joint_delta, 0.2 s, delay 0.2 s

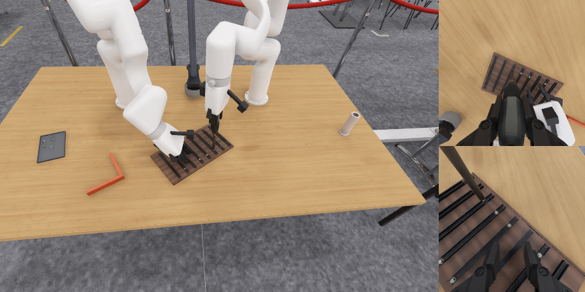R joints 25 17 5 136 88 26 -131, 451 -51 799, 12 59 -80, 98 -19 0, 39. L joints 9 -4 27 124 3 60 93, 415 66 968, -1 0 -100, 85 -53 -1, 30. Camera 1005 -18 1514, -63 11 -77, 11 99 6

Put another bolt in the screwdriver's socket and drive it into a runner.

R499507501497509499490500 L500504500505498492500470
